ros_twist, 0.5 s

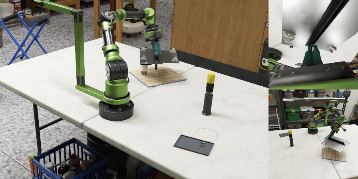R 436 94 932, -10 -42 -90, 98 -22 0, 6. Camera -1131 -1054 1618, 69 58 -43, 65 -76 3

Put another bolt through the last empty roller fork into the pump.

twist: {linear: {x: 0.048, y: -0.001, z: 0.167}, angular: {x: 0.02, y: 0.01, z: 0.30}}
gripper: {position: 0.000}
